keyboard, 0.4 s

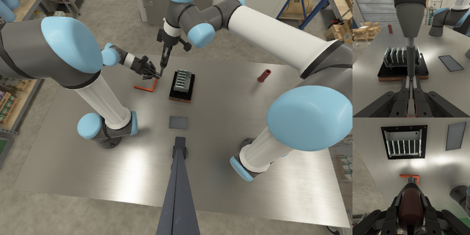R -52 544 535, -25 97 5, -22 -1 -97, 37. L -117 711 548, 86 45 -23, -25 -1 -97, 4. Camera 838, 0 93 36, 100 0 0

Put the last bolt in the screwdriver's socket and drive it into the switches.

R> d1 f1 k5 e19 j1 x10 L> x4
